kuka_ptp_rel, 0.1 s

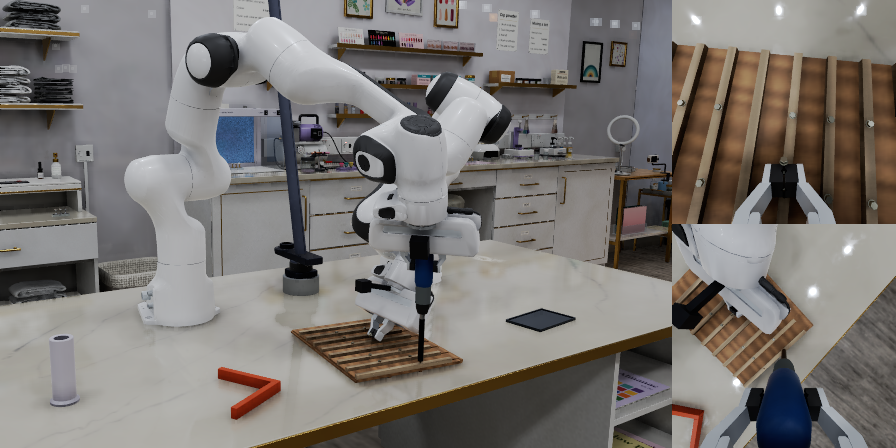R joints 11 23 11 105 17 60 -118, 614 -93 213, -23 26 -94, 76 64 -1, 34. L joints 5 48 45 122 52 -3 70, 463 -87 32, 0 -59 -81, -100 1 0, 2. Camera 1574 -923 509, -82 54 -17, 55 84 1

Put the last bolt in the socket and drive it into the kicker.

R: PTP_REL {A1 0.00, A2 0.02, A3 0.01, A4 0.04, A5 0.01, A6 -0.06, A7 -0.02}
R: GRIP(0.4)
L: GRIP(3.1)
